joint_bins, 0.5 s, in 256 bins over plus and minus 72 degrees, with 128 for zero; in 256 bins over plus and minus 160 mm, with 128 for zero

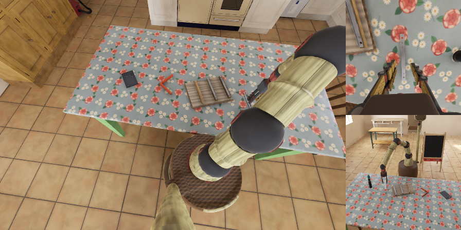R joints 62 18 34 88 0 39 -51, 300 -503 831, 1 -1 -100, -18 -98 1, 45. Torso joints 155. Base. Camera 30 166 1623, 39 -13 -91, -31 -95 0

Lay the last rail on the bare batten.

128 128 128 128 128 128 128 88 128 128 128 128
